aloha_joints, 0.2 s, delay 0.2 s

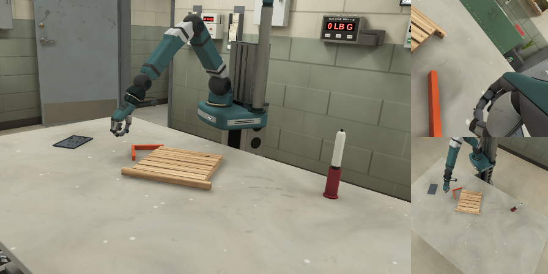R joints -21 31 105 6 -9, 608 226 63, 5 -8 -100, 88 48 0, 0, tips 17 40 106, 19 53 107, 7 44 69. Torso joints 508. Base. Camera 905 1599 501, -42 -86 -29, -90 42 6
[-0.374, 0.542, 1.839, 0.102, -0.154, 0.00, 0.017, 0.040, 0.106, 0.019, 0.053, 0.107, 0.007, 0.044, 0.069, 0.508, 0.000, 0.000, 0.000]

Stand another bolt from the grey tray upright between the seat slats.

[-0.527, 0.454, 2.003, 0.033, -0.163, 0.00, 0.017, 0.041, 0.106, 0.019, 0.052, 0.106, 0.007, 0.044, 0.070, 0.508, 0.000, 0.000, 0.000]
